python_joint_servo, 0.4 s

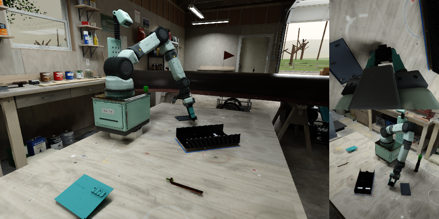R joints -79 55 -25 114 8 7 26, 303 325 66, 35 -4 -93, 48 -85 22, 42. Camera 613 -800 418, -40 88 -26, 91 42 1
arm.servo_j([-1.376, 0.964, -0.443, 1.987, 0.132, 0.115, 0.452])
arm.gripper.move(0.042)

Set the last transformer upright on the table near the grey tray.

arm.servo_j([-1.519, 1.049, -0.552, 2.137, 0.298, -0.255, 0.616])
arm.gripper.move(0.032)
